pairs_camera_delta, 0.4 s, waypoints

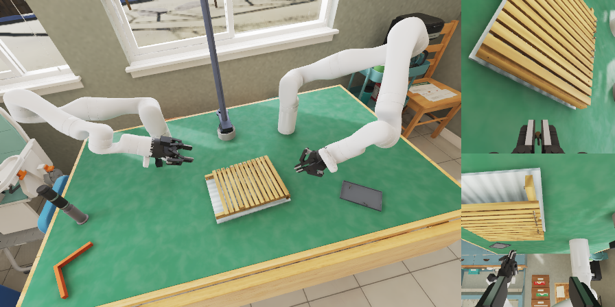R -175 -1 863, 89 16 42, -20 -70 69, 62. L 292 58 878, -56 38 73, -51 -86 5, 6. Camera 795, -10 -69 -72

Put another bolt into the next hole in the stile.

R: position x=+0 y=+0 z=+0 rotation rx=+0.0 ry=-0.1 rz=+0.1 | L: position x=-87 y=-28 z=+24 rotation rx=-15.0 ry=-1.0 rz=+28.2 grip=-6
